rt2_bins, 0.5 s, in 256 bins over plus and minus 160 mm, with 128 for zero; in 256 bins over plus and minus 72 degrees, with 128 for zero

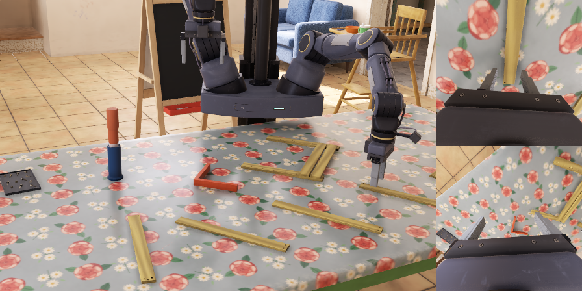R 390 -215 1074, 0 0 -100, 0 100 0, 110. L 659 305 795, 0 0 -100, 86 -51 0, 52. Base. Camera 2128 -153 1446, -93 0 -36, -1 100 2

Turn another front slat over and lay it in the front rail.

0 128 128 128 128 128 128 0 129 127 118 129 128 128 165 128 128 128
